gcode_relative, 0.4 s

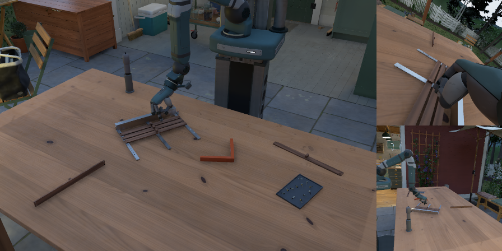R 483 -180 60, 17 13 -98, 76 -65 5, 0, tips 21 45 82, 17 49 125, 6 44 74. Base. Camera 1603 468 880, -75 -35 -55, -41 91 -1

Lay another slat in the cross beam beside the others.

G91 G1 X0.0 Y-0.1 Z9.9 A-0.4 B0.0 C0.6 S0.0
M100 (thumb) 0.1 -1.5 -1.0
